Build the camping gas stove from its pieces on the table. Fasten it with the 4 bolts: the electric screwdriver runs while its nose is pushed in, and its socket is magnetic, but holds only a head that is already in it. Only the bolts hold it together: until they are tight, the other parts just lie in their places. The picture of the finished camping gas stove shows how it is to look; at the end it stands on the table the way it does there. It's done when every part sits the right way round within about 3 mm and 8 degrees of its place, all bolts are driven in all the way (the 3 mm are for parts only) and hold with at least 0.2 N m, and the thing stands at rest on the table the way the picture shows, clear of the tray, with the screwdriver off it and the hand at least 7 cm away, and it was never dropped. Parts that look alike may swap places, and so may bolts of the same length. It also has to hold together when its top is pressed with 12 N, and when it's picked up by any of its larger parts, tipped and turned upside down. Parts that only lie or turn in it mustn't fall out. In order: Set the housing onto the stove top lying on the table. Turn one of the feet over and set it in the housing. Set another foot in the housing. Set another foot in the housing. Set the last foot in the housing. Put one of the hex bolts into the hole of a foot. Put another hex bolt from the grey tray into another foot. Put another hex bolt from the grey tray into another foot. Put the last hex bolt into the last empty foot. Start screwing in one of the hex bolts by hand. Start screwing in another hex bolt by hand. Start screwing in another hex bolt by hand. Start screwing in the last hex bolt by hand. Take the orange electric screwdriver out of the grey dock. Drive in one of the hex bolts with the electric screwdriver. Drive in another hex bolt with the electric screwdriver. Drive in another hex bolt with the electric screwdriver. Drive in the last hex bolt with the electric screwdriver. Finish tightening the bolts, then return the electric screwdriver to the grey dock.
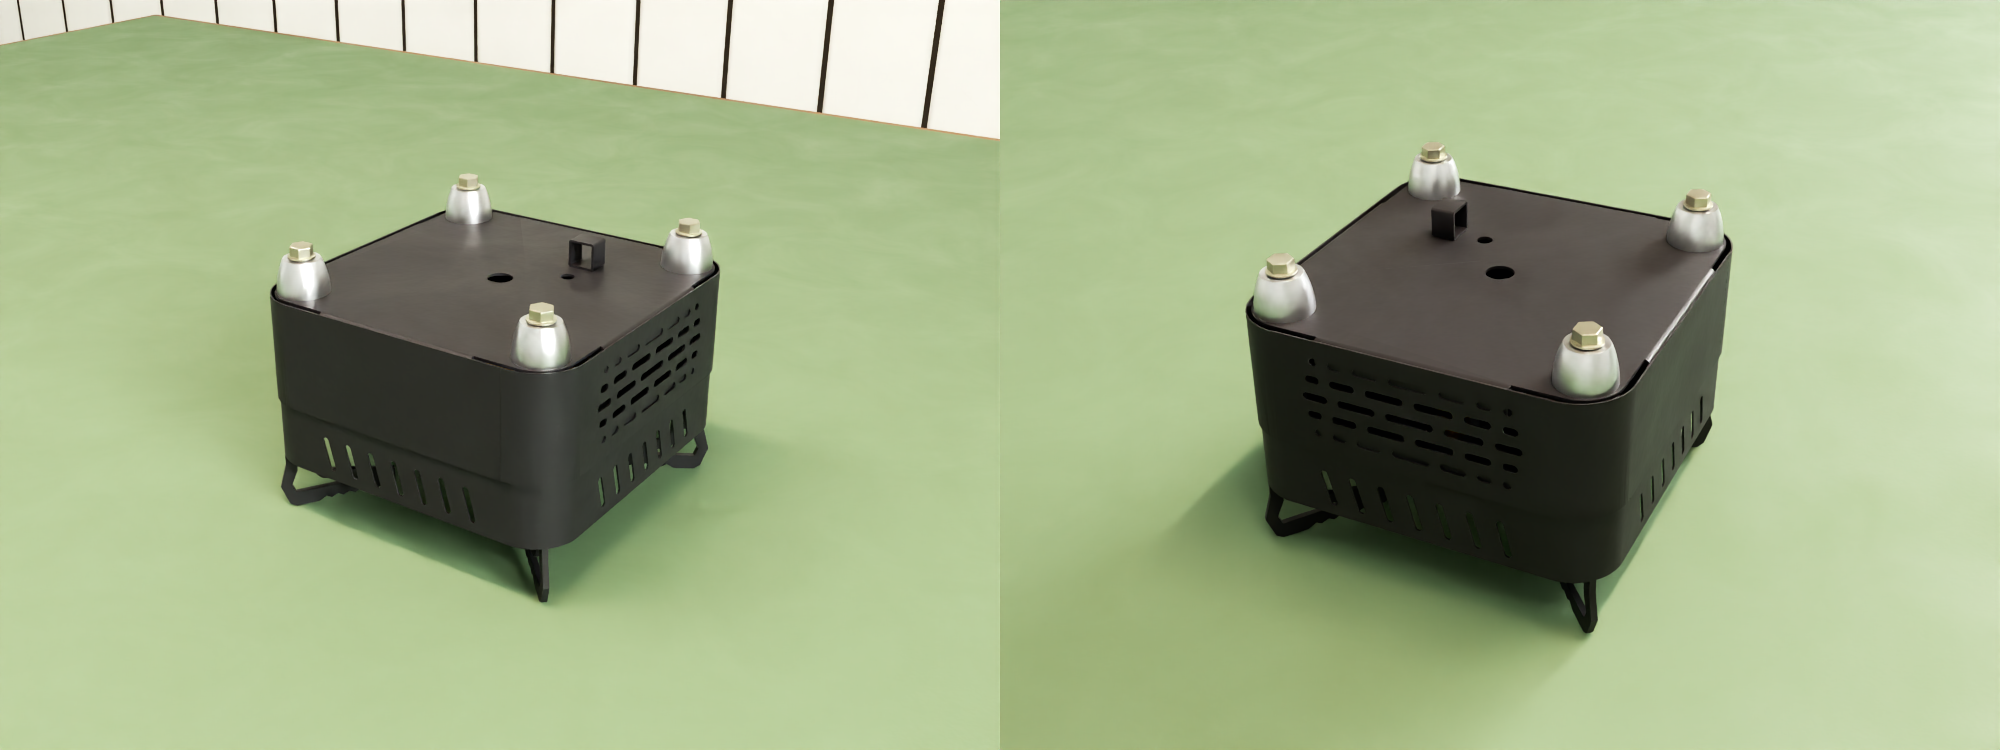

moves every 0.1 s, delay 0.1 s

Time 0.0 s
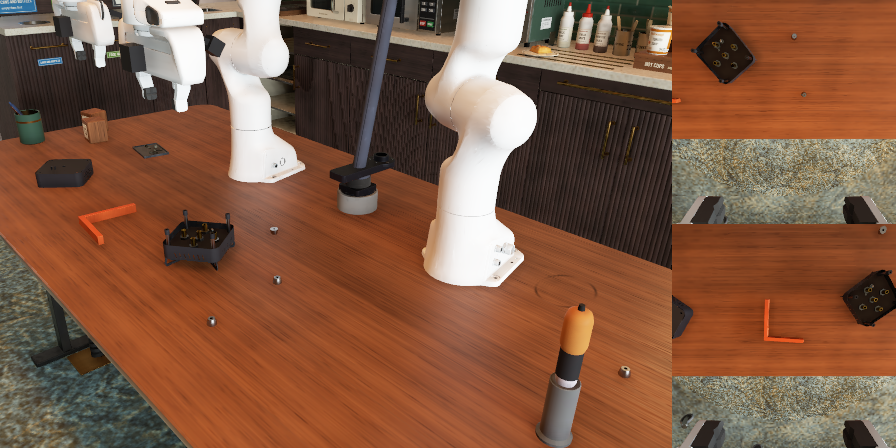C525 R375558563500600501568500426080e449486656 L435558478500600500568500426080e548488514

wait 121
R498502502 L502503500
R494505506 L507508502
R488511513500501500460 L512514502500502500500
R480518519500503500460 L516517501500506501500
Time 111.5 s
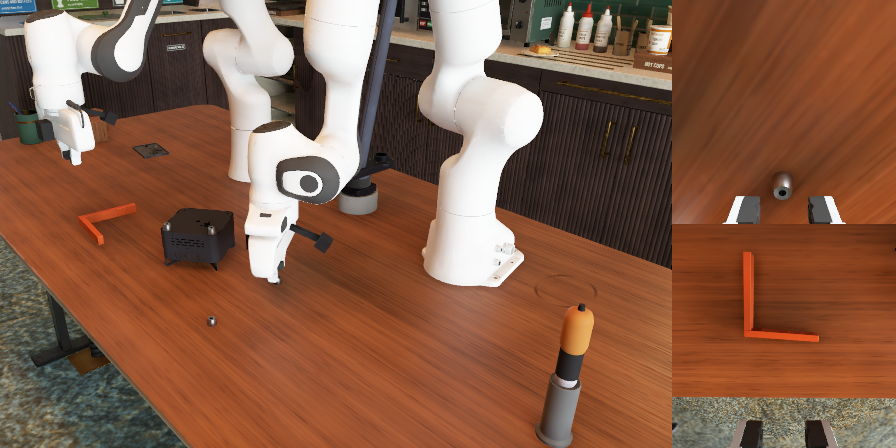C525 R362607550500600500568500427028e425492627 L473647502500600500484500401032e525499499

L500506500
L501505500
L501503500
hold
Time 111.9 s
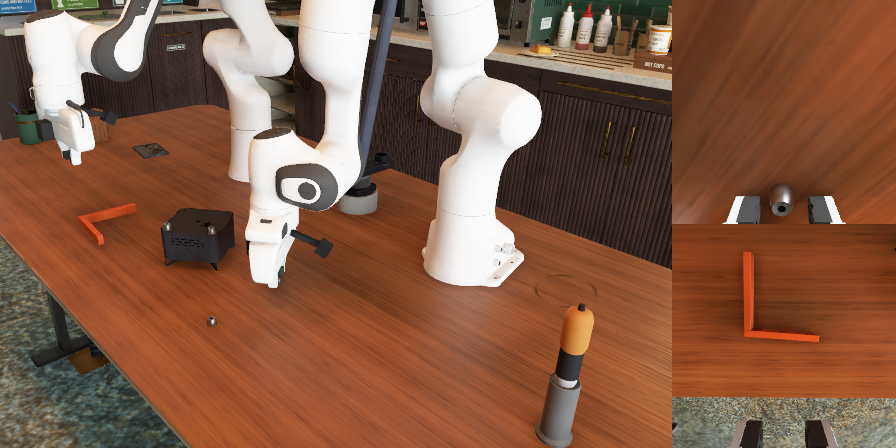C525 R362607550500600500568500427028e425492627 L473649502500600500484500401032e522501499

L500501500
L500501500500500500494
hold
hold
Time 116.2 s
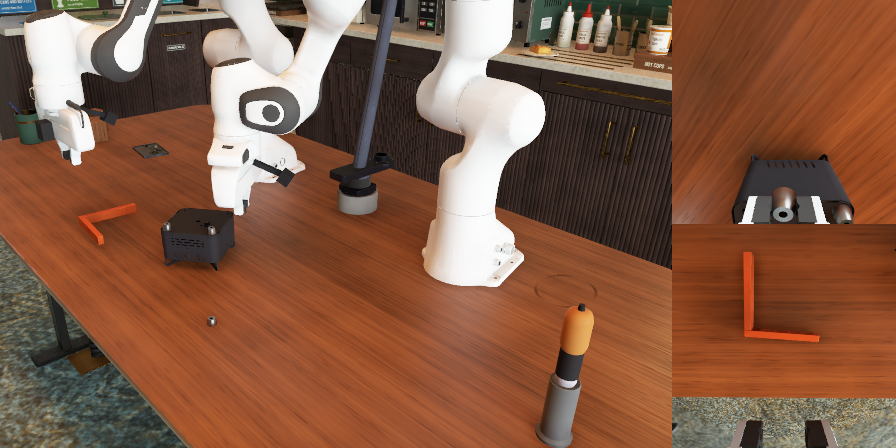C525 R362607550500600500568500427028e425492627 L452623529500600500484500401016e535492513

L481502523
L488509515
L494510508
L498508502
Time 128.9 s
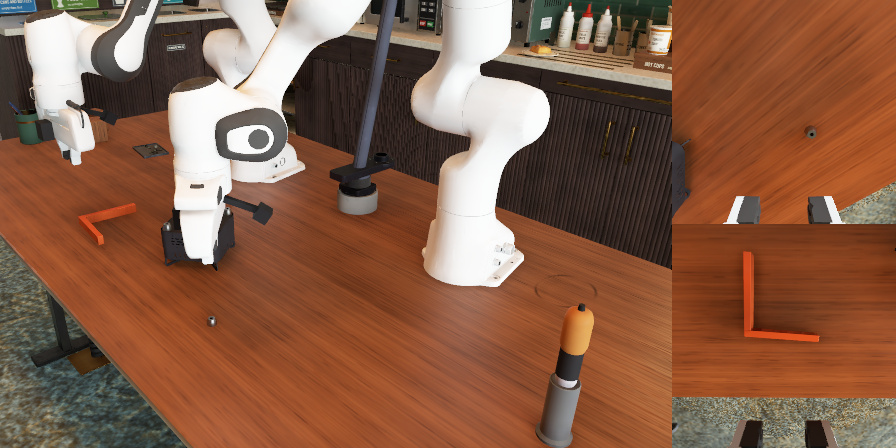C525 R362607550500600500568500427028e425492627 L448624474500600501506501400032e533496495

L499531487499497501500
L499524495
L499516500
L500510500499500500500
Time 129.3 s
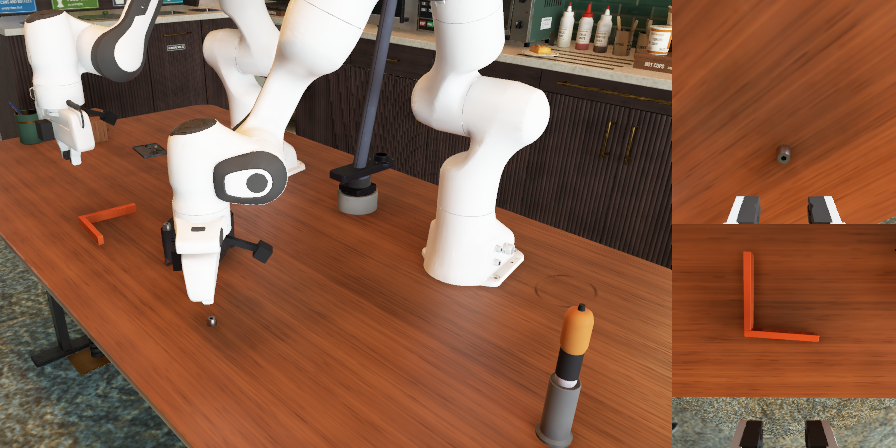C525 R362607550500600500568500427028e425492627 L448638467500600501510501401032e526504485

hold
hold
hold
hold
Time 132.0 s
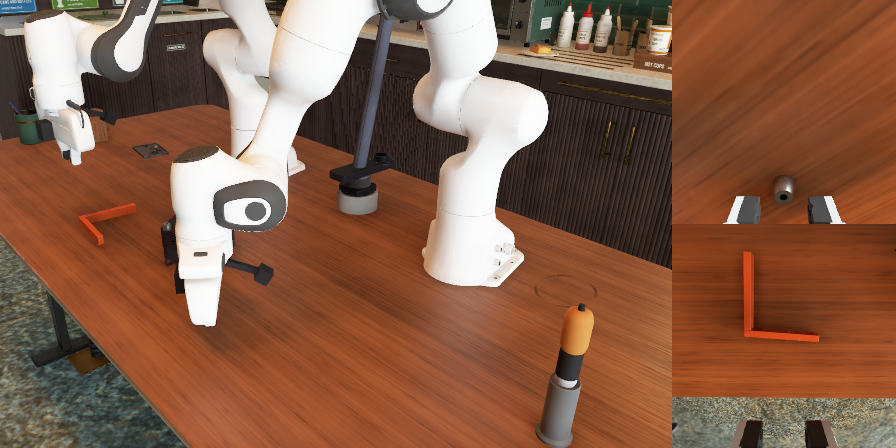C525 R362607550500600500568500427028e425492627 L448648467500600500511500401032e520510482

L500504500
L500503500
L500503500
L500502500
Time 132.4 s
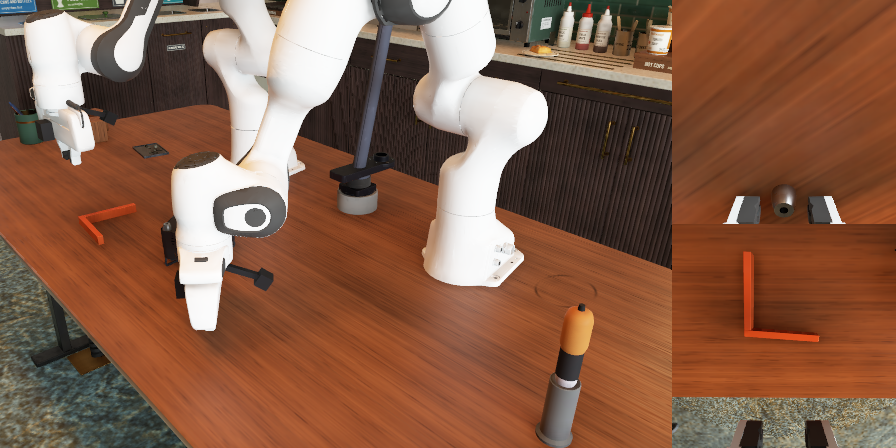C525 R362607550500600500568500427028e425492627 L448649467500600500510500401032e519511482

hold
L500501501
L500500501500500500494
L500500500
hold
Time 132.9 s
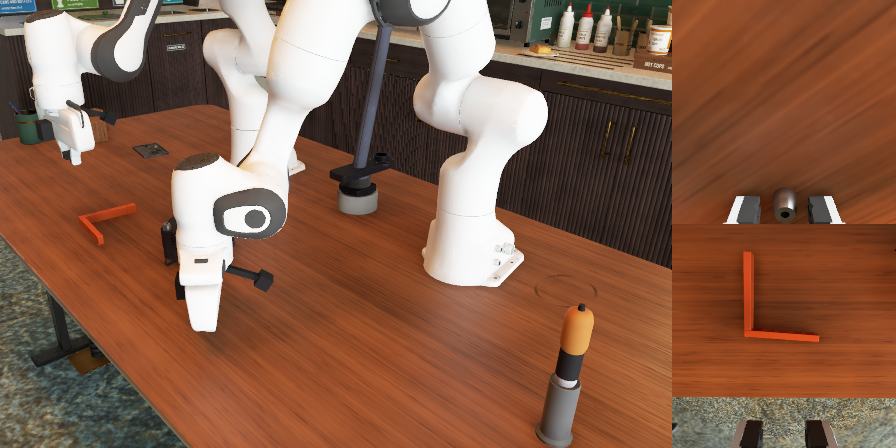C525 R362607550500600500568500427028e425492627 L448650467500600500510500401031e519511482

L500500500500500500494
hold
L500500500500500500494
hold
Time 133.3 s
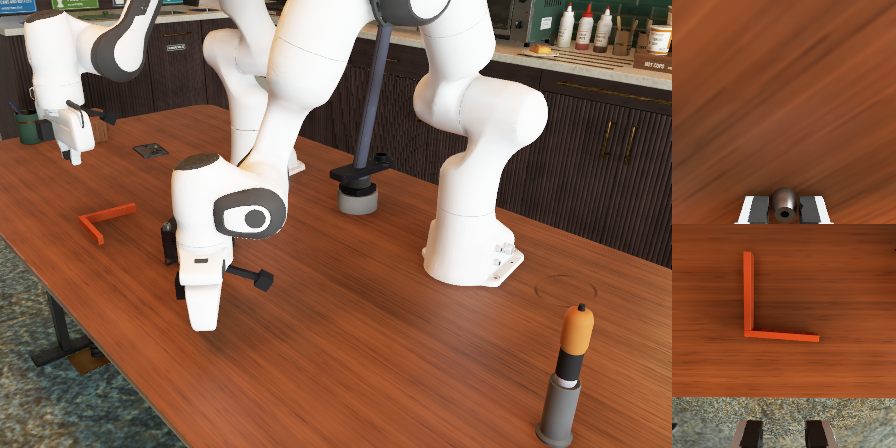C525 R362607550500600500568500427028e425492627 L448650467500600500510500401020e519511482

L500500500500500500494
hold
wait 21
R498500503 L500497500
R496500509 L500490501
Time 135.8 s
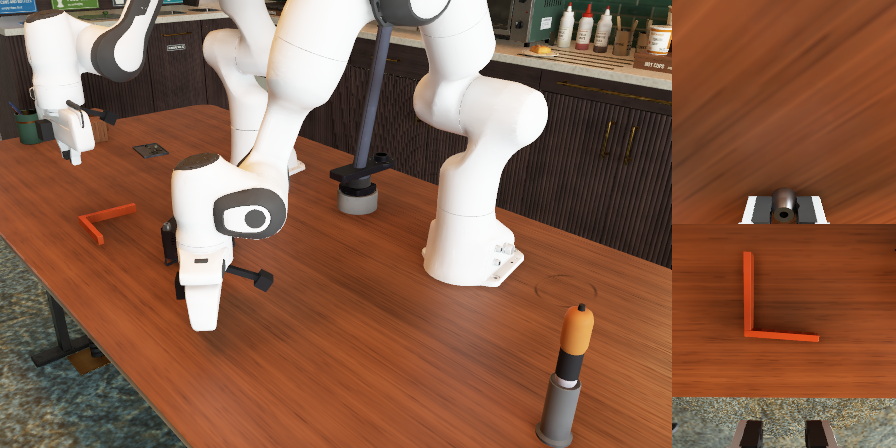C525 R362607550500600500568500427028e425492627 L448650467500600500510500401016e519511482

R492499520500500500512 L498481506
R488498533 L494472515500502500500
R485499543500501499500 L489468527500504500500
R483501548501502498500 L486469538500506499500
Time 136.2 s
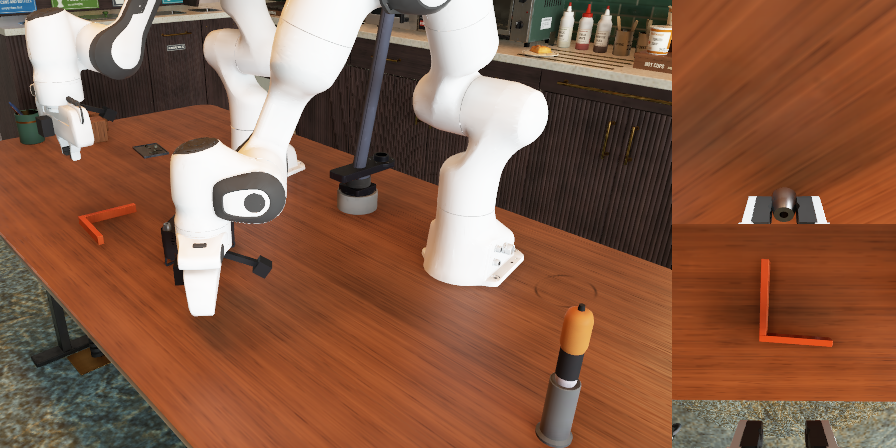C525 R359607558500600500568500427029e426490631 L447642470500600500509500400016e522506485

R482503550501503498500 L485474545500507499500
R482502551501504498500 L484479546500507500500
R483501552502504498500 L484484546501507500500
R484501552502503498500 L482485546501506500500
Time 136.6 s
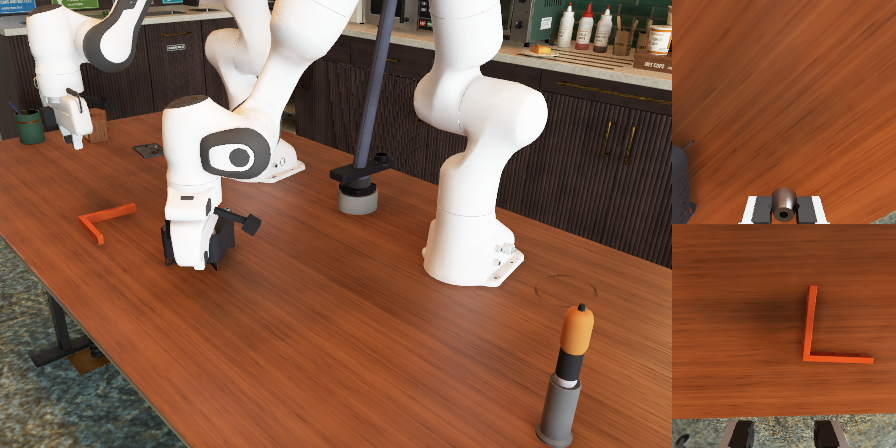C525 R350607582503600501565499424040e426488640 L440630491500600499499499400016e525500496

R485502551502503499500 L482486547500507500500
R486503552501503499500 L483487547500507500500
R488505551501503498500 L484489547500507500500
R490506550502503498500 L483491547500507500500
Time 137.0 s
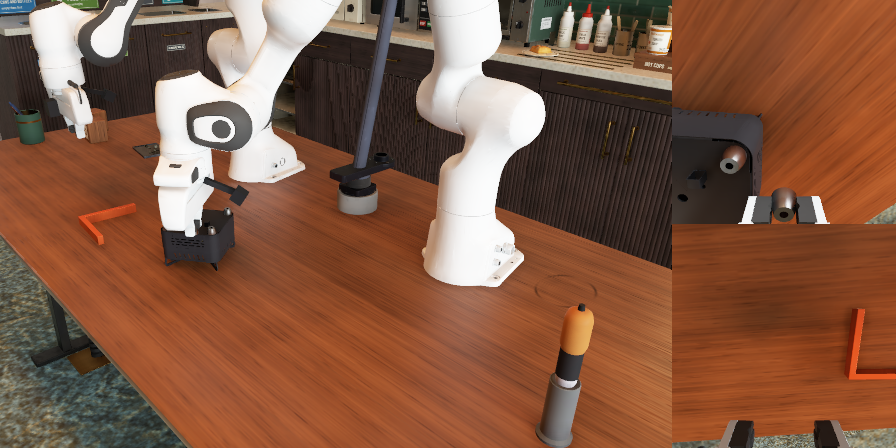C525 R344608605505600502561498421040e427488646 L432624511500600500489500401016e522500502

R491506549502503498500 L482493548500507500500e487507506
R490506551502504499500 L482496550501507500500
R491508552502504499500 L484500546501506500500
R494510552502503498500 L487505538500504500500
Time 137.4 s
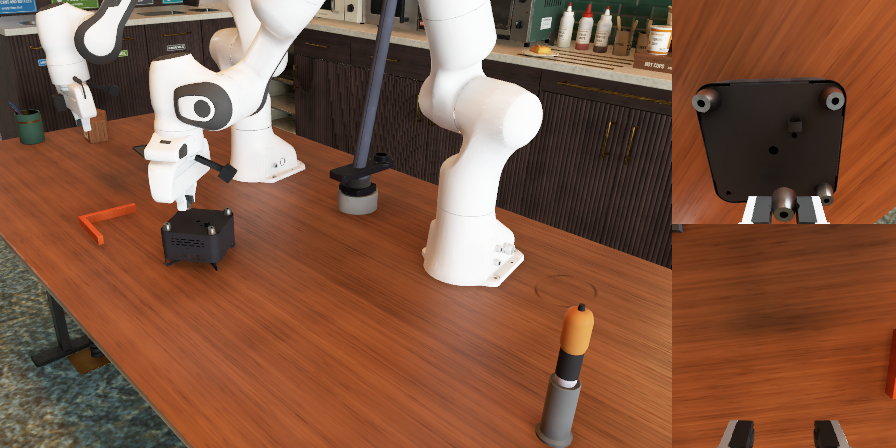C525 R340611624508600504558499419040e426488649 L425622529500600500480500402016e518502504

R498512552502503498500 L491508525
R501513552502503499500 L496510513
R504513550502503499500 L498508505
R507514548502503498500
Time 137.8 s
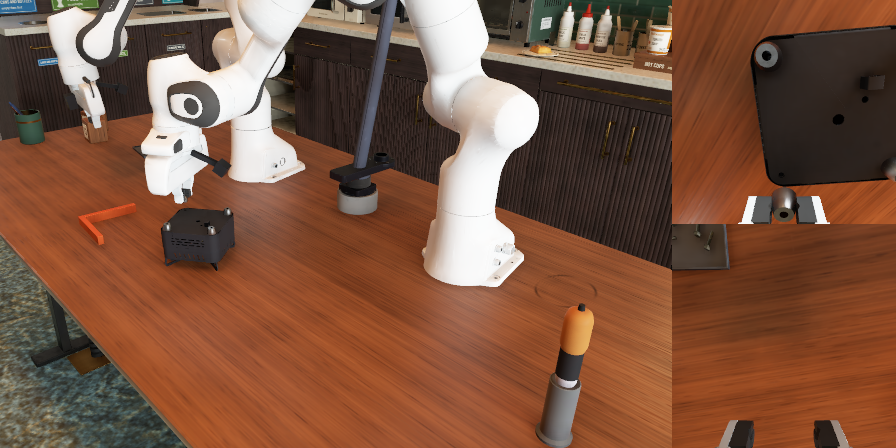C525 R339615646511599505554499416040e423488651 L421625541501600499476500403016e511506507

R510516548502503498500
R512518548502504499500
R513519547502504499500
R512519547502503499500 L500500500
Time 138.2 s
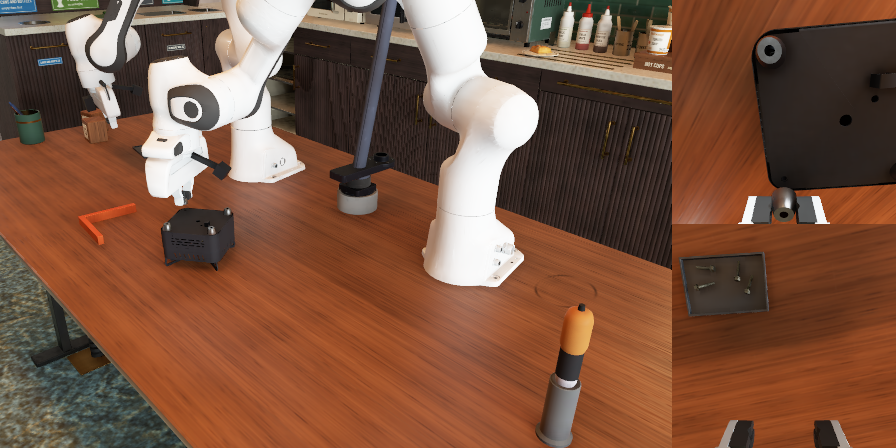C525 R343622667514599507550499414040e419489652 L421626542500600500476500403016e511507507

R510518543501502499500e478508493
R508516536
R505513527501501500500
R503511517
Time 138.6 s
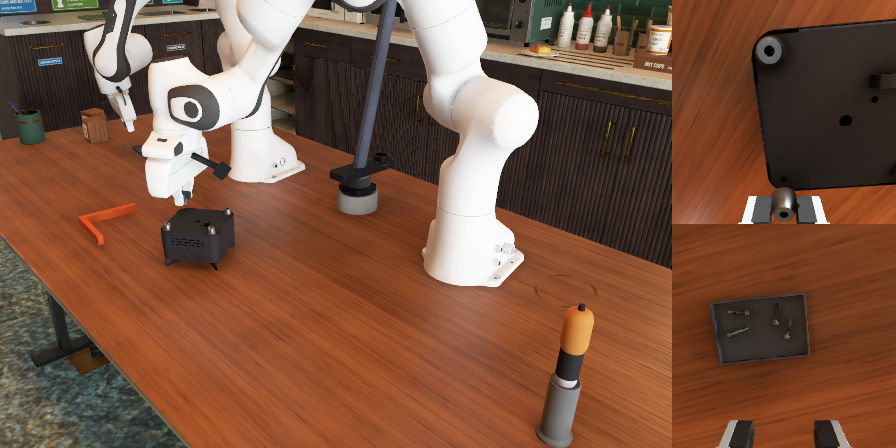C525 R348630686516599507548499412040e410493650 L421626542500600500476500403016e511507507

R502508507
R501504502501500500500
hold
R500500500
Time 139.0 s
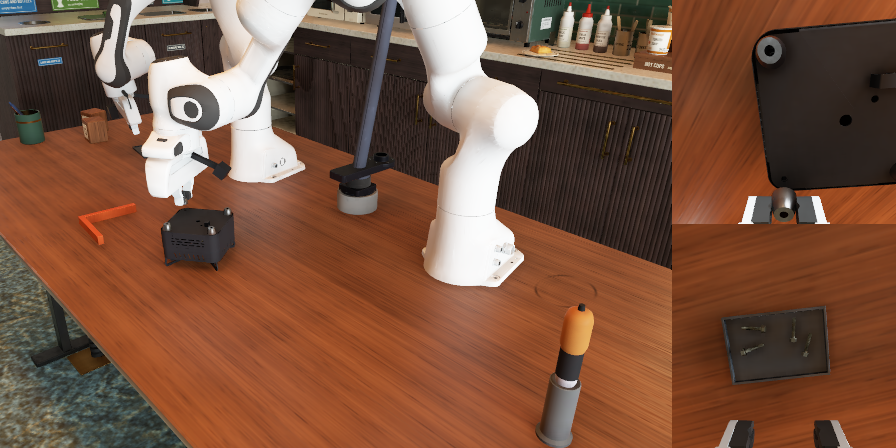C525 R349633691516598508547500412040e406495650 L421626542500600500476500403016e511507507

hold
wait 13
L500502500
L501505500501500501500
L501507500
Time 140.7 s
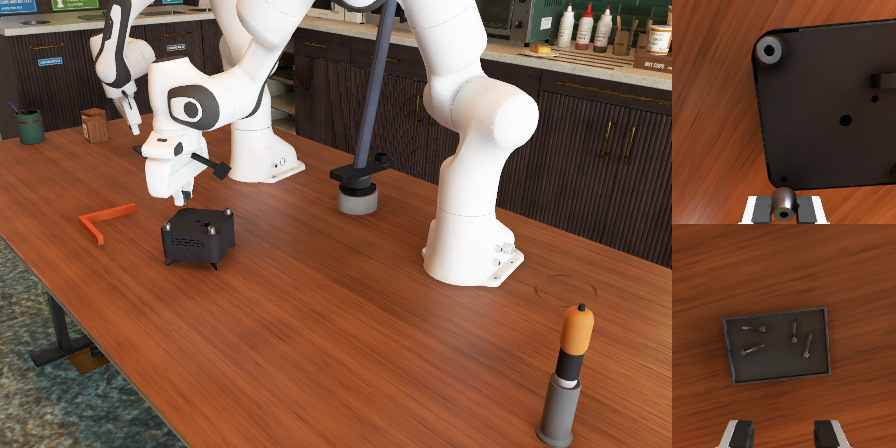C525 R349633691516598508547500412040e406495649 L421626542500600500476500403016e511507507

L501507500
L500505500500500501500
L500503500
L500502499
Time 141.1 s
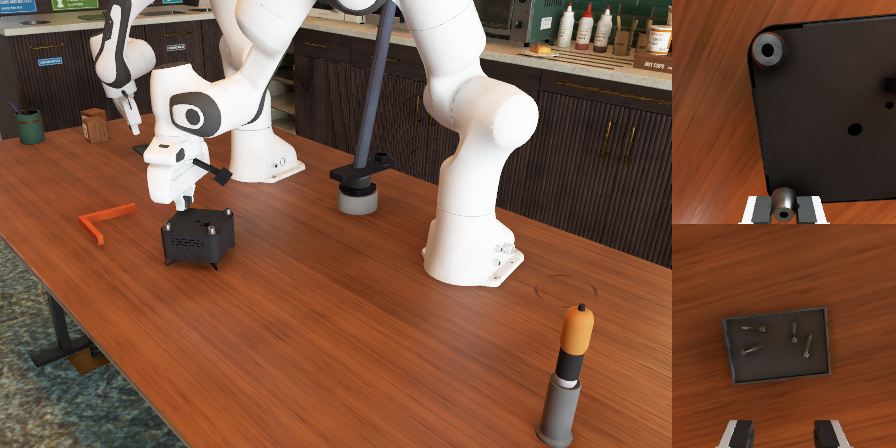C525 R349633691516598508547500412040e406495649 L421629542499600500476500403016e510508506

L500502500501500500500
L500502500
hold
hold
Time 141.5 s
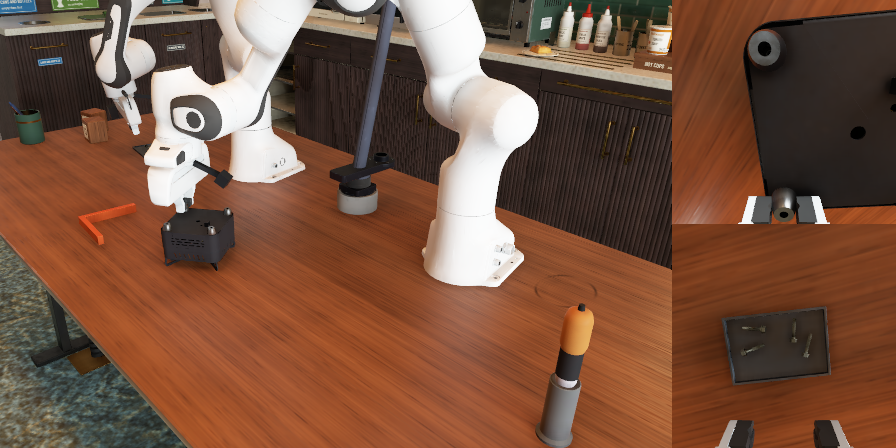C525 R349633691516598508547500412040e406495649 L421629541499600501476501403016e509508506

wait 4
L500500500500500500515
L500500500500500500512
hold
hold
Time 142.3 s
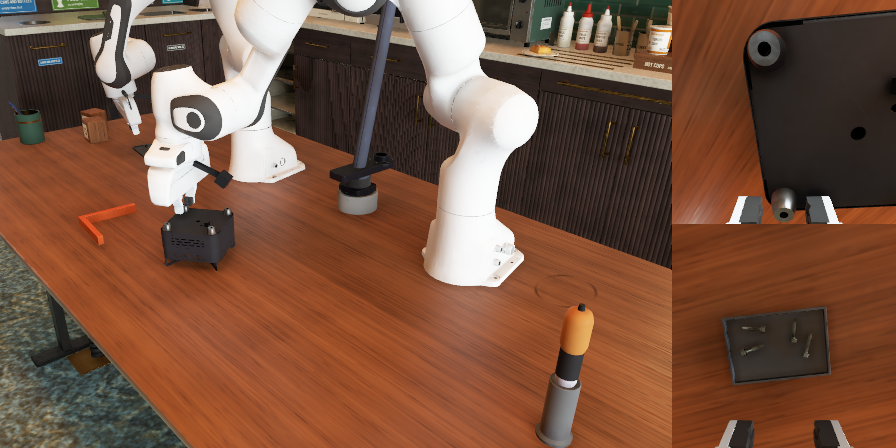C525 R349633691516598508547500412040e406495649 L421630541499600501476501403031e509508506

hold
L500496500
L500491500
L500485501
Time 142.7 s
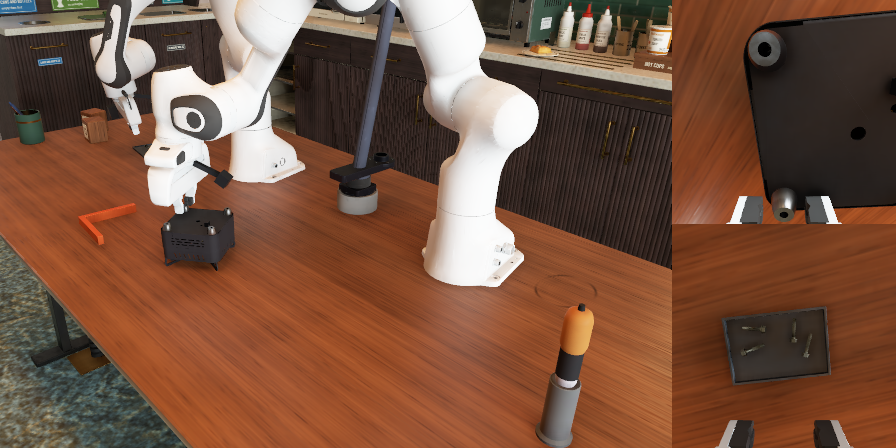C525 R349633691516598508547500412040e406495649 L421628541499600501476501403028e510508506

L501482501
L501482500
L500486500
L500493500
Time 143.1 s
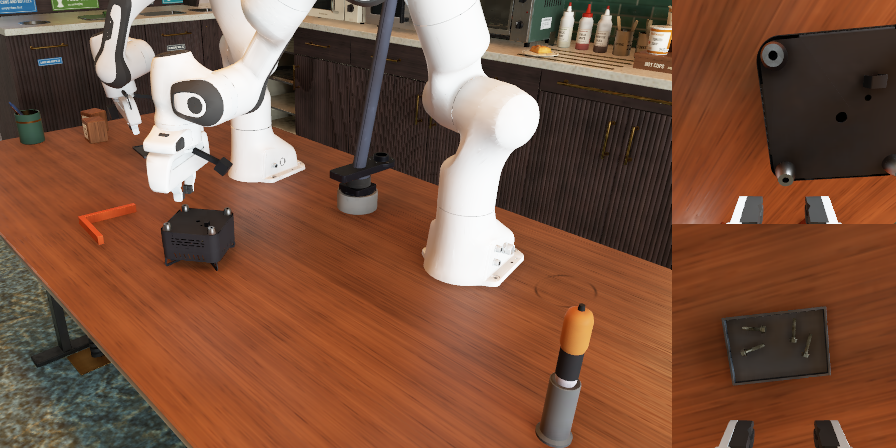C525 R349633691516598508547500412040e406495649 L421621542498600501476501403028e514504507

L500498500
hold
hold
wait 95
R502500501
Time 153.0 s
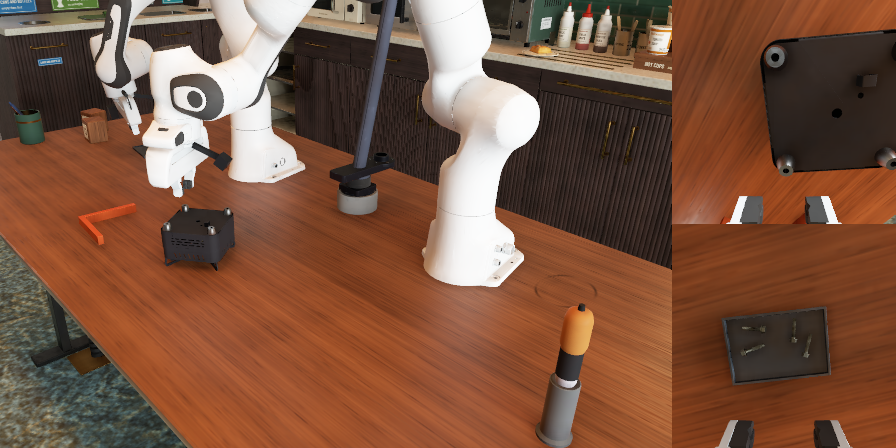C525 R349633691516598508547500412040e406495649 L421620542499600501476501403028e514504507

R508500503
R512500505501500498494
R511500505503501494500
R509501504505501490500
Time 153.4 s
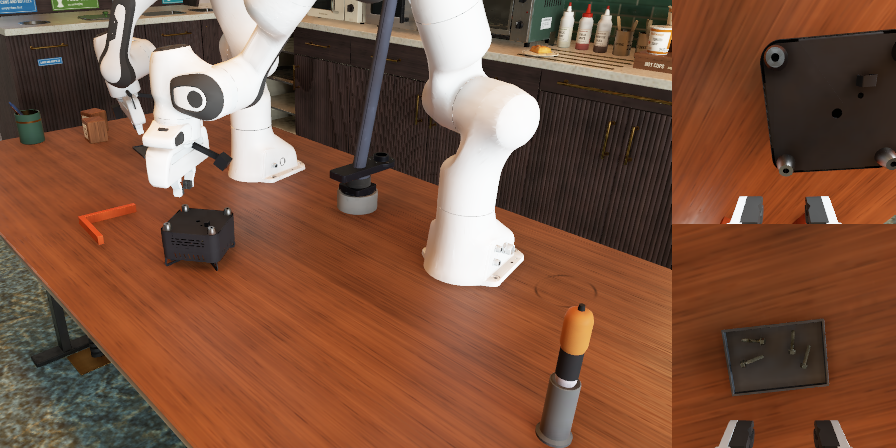C525 R352633692518598509547500412035e407494650 L421620542499600501476501403028e514504507

R509501503506501486494
R510501503507502484500
R511502504508502484494
R510502505508501484500
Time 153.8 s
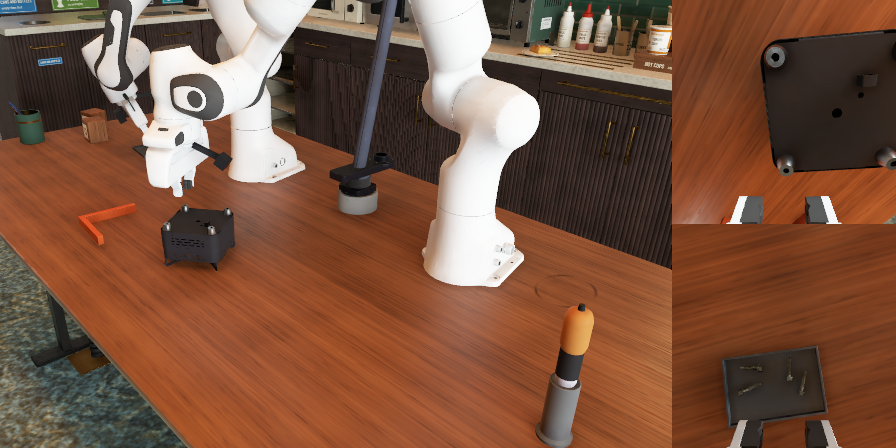C525 R357634694538591518544499410022e403496646 L421620542499600501476501403028e514504507

R509503505508501483494
R508503503508502484500
R508504502508501485497
R506504502506501489500
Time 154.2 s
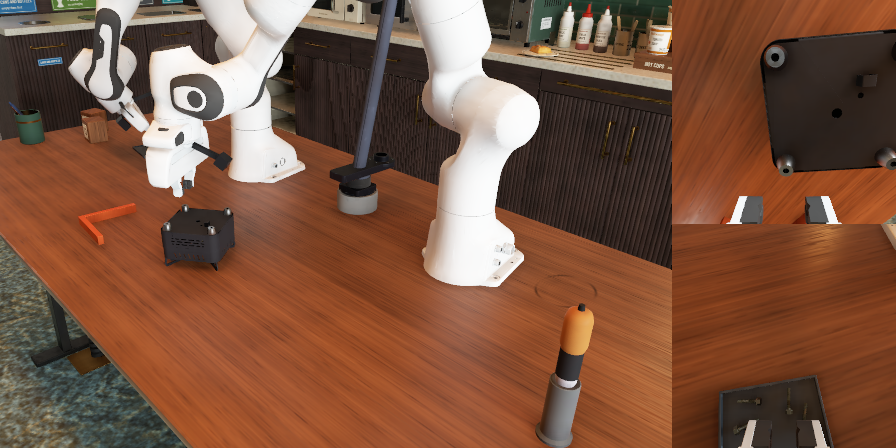C525 R361635695558577526542500409013e394503639 L421620542499600501476501403028e514504507

R505506501503500494500
R503506501501500498500
hold
hold
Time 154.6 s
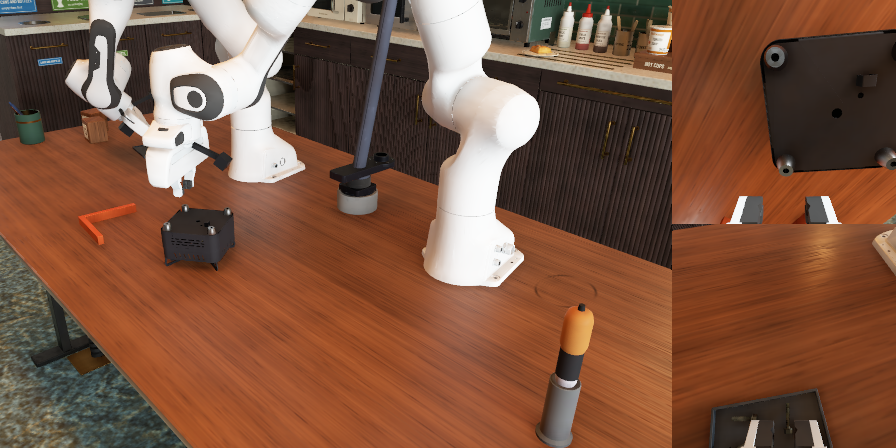C525 R362637696564571530542500409013e389508635 L421620542499600501476501403028e514504507

R500500500500500500500
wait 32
R500503500
R501507499
R501512498
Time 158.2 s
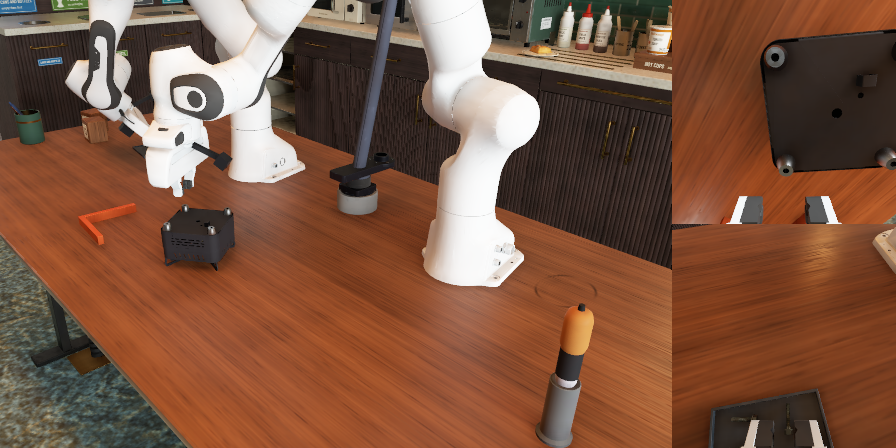C525 R362638696564571530542500409013e388509635 L421620542499600501476501403028e514504507

R500514497
R501514497
R501511499
R501508500
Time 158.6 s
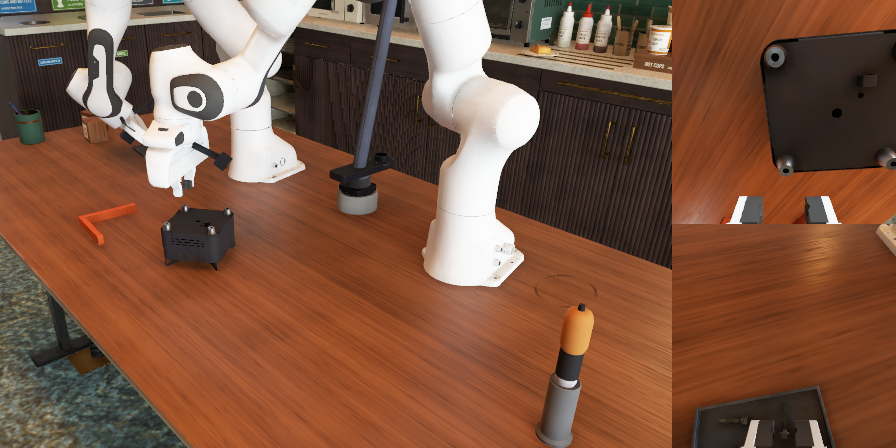C525 R363643695564570530542500409013e385512634 L421620542499600501476501403028e514504507

R500506500
R500505500
R500504500
R499502501
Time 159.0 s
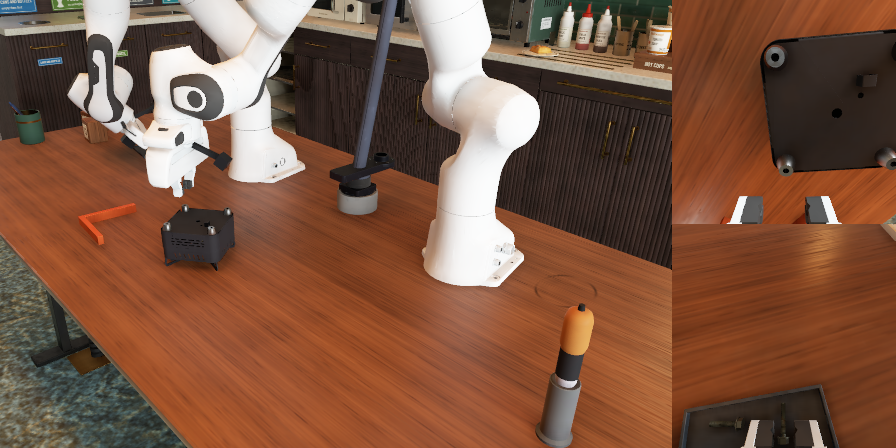C525 R363646695564571530542500409013e383514634 L421620542499600501476501403028e514504507

R498501502
R498500503
R499500502
R499500501
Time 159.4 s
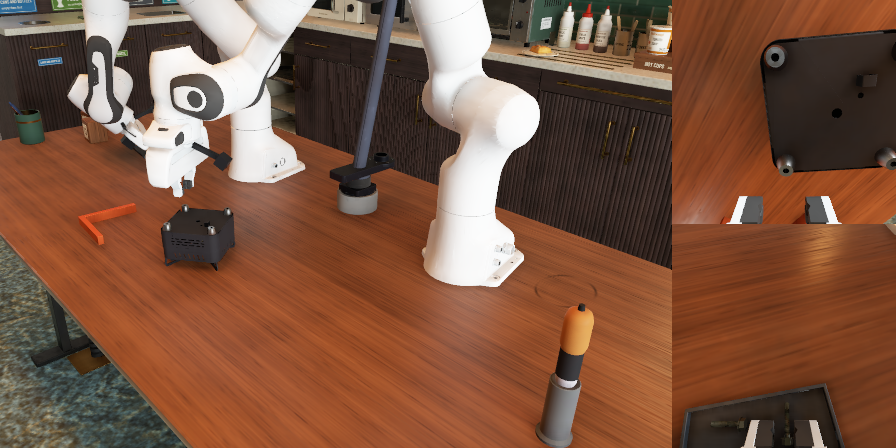C525 R362647696564571530542500409013e383514634 L421620542499600501476501403028e514504507

R499501501
R499502500
R500502500
R500502500
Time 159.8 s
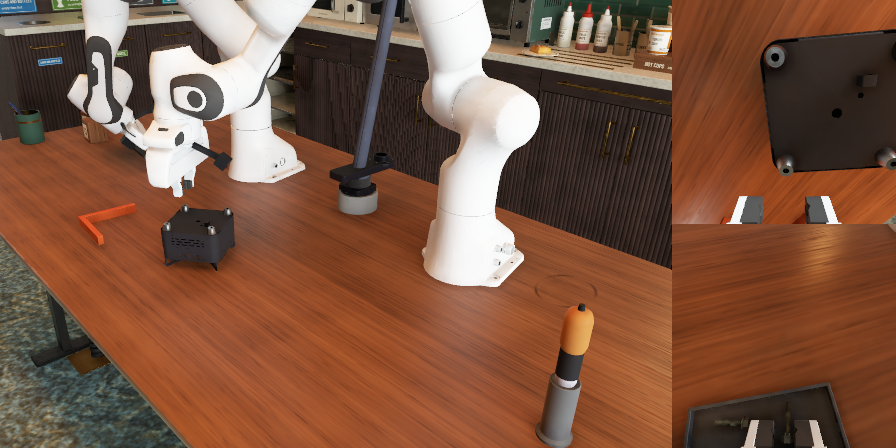C525 R362647696564571530542500409013e382515634 L421620542499600501476501403028e514504507

hold
R501501500
hold
hold
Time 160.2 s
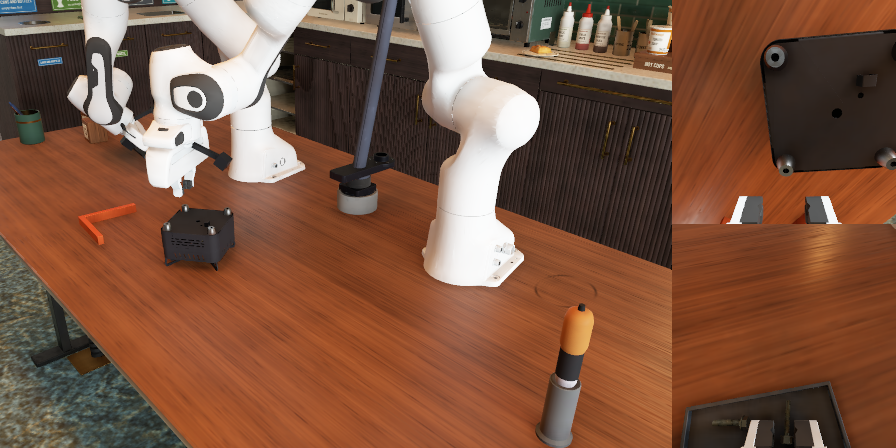C525 R362648696564571530542500409013e382515634 L421620542499600501476501403028e514504507

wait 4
R500500500500500500496
hold
R500500500500500500497
hold
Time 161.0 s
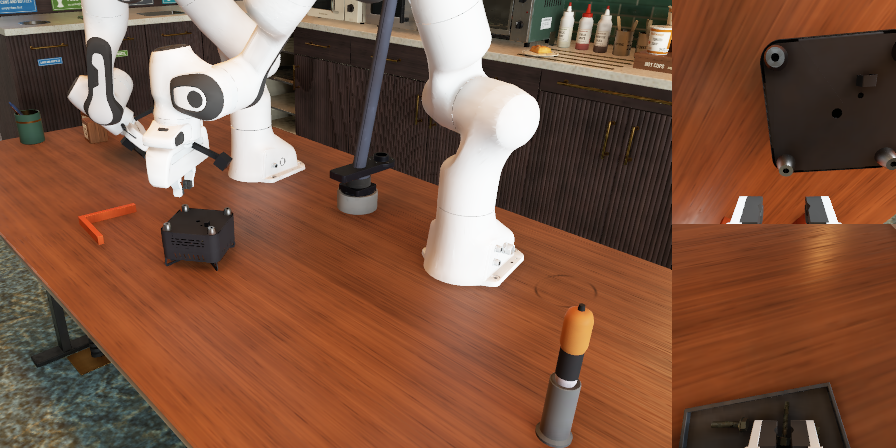C525 R362648696564571530542500409008e382515634 L421620542499600501476501403028e514504507

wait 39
R499499500 L501499500
R499493498 L506498500
R499486495 L513498500500500500540
R495476484498499500500 L519497499499497501540
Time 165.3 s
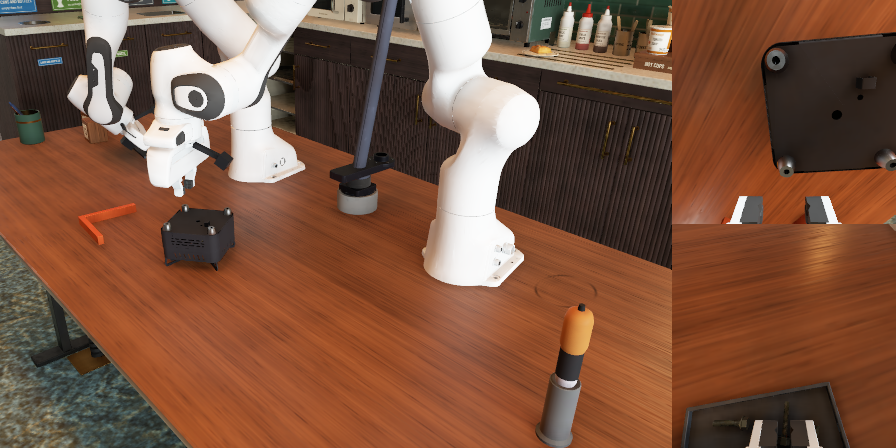C525 R362646695564571530542500409008e384513634 L423620542499600501476501403028e516502508

R492470473496498499500 L523497497499493502540
R488469463492495499500 L528496497499489503533
R488475458488493499500 L532496498499486503500
R485480456485492499500 L534496500499485504500
